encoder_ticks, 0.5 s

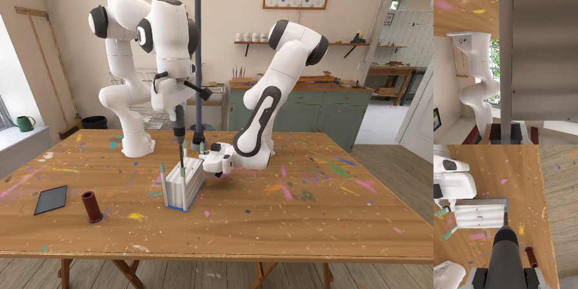R joints 38 3 -1 106 0 71 -36, 520 -11 394, 0 0 -100, 96 -29 0, 35. L joints -30 27 49 151 84 65 12, 333 48 144, -27 -96 -9, 96 -27 0, 8. Camera 1107 109 591, -89 0 -45, -1 100 1
2477,2081,2041,3252,2050,2857,1638,35,1704,2360,2603,3765,3009,2789,2181,8

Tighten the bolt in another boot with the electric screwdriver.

2477,2086,2041,3255,2051,2856,1643,0,1705,2362,2602,3764,3009,2787,2179,0
